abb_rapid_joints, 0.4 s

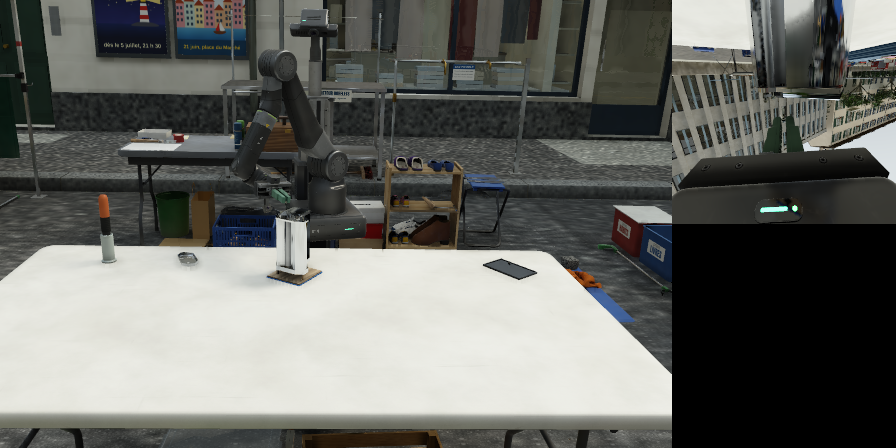R joints 62 39 108 99 78 29, 443 -233 1005, 96 25 -9, -25 97 -5, 6. Torso joints 445. Base. Camera 2240 -551 1518, -92 25 -31, 25 97 2
MoveAbsJ [61.6,39.1,108.2,98.9,78.1,29.2], vmax, fine, tool0;
g_MoveTo 6.1;
Set_torso [445.0];
Set_base [0.0,0.0,0.0];

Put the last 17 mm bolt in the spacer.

MoveAbsJ [61.4,40.8,108.1,99.5,78.5,27.5], vmax, fine, tool0;
g_MoveTo 0.2;
Set_base [0.0,0.1,0.0];
